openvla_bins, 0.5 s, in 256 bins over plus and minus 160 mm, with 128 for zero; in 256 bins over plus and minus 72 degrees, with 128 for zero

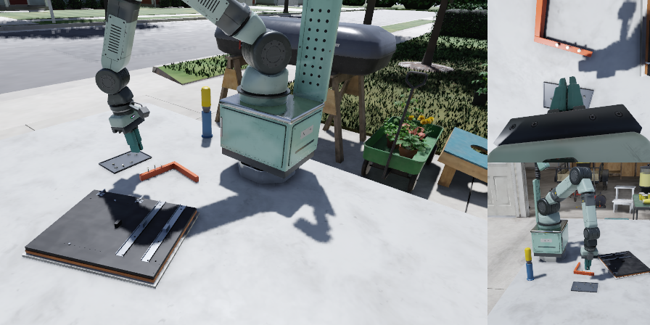R -342 -48 980, 11 84 53, -34 53 -77, 6. Camera 527, 3 -88 -48

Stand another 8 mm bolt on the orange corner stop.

148 155 99 133 141 180 18
